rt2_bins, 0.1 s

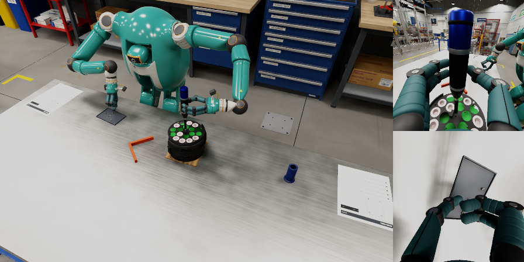R 336 -86 38, 31 10 -95, 91 27 32, 0, tips 0 0 146, 12 11 108, -12 11 109. L 436 431 283, 34 -94 0, -94 -34 0, 28, tips 0 23 145, 12 -23 146, -12 -23 146. Base. Camera 1305 875 1007, -68 -31 -67, -41 91 -1

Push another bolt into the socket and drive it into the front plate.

0 128 128 128 128 128 128 255 128 128 128 128 128 128 128 128 128 128 128 125 128 128 128 228 128 128 128 128 128 128 128 128 128 128 128 128
